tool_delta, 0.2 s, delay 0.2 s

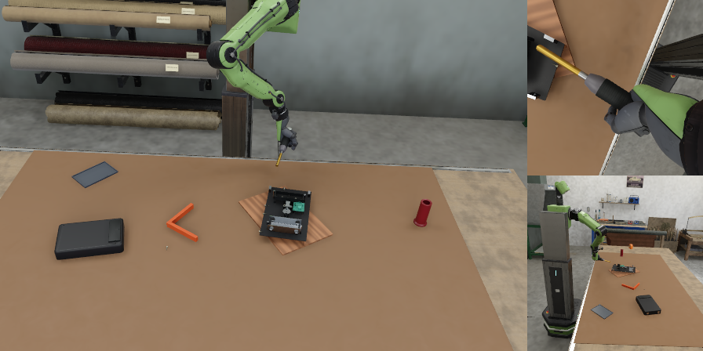R 194 1071 1635, 85 48 -22, -43 87 23, 0, tips 35 64 103, 20 37 68, 6 37 67, -9 34 61. Base. Camera 1953, 3 60 80, 100 -4 0

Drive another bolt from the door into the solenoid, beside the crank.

R492490504501496497500t499501500i500507490m499510492r499509490 B500500542
